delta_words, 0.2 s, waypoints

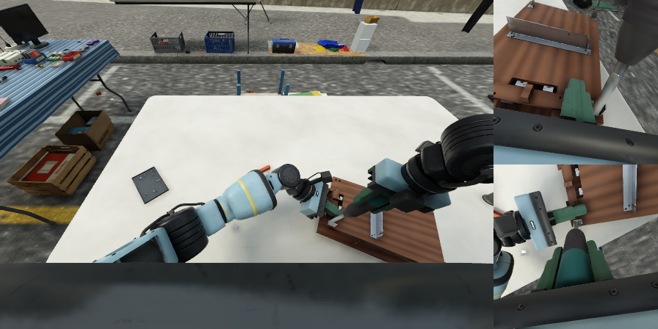R 280 375 181, -17 98 9, 90 19 -39, 32. L 284 516 214, 83 42 -37, -41 1 -91, 0. Base. Camera 609, 0 78 62, 100 0 0

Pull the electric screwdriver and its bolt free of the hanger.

R right 12 down 2 near 2 tipaway 1 tipleft 3 close 32 L left 2 down 22 tipaway 1 tipleft 3 open 1 B500500500
